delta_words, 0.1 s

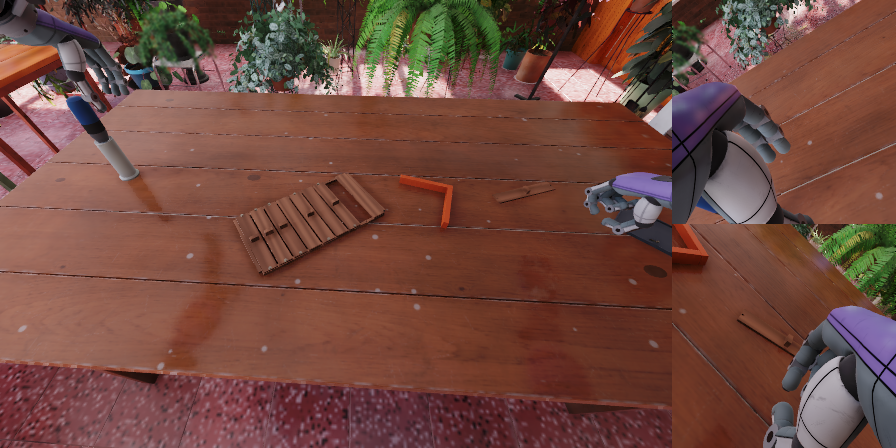R 513 393 340, -2 100 9, -25 -9 96, 5, tips 18 33 106, 18 61 108, 6 44 74, -10 40 66. L -420 225 500, 4 100 -3, 4 -4 -100, 58, tips 15 -10 124, 21 -83 125, 4 -83 125, -12 -84 122. Base. Head 13 50. Camera 471, 0 77 64, 100 0 0

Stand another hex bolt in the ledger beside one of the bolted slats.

R near 1 close 1t500500500m500500500r500500500 L right 0 open 1t500500500i500500500r500499500 B505465510 E499500
